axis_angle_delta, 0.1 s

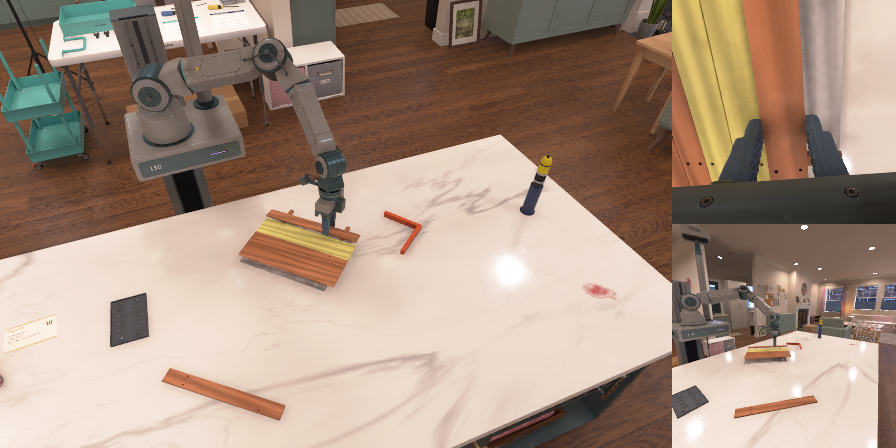R 521 377 57, 9 -9 -99, -69 71 -12, 35. Base. Camera 1443 33 1047, -66 26 -70, 38 92 -1

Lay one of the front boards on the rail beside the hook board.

position: 0.2 0.0 -0.5; rotation: -0.79 -0.30 -0.54 0.8; gripper: 3.0
base: 0.0 0.0 0.0
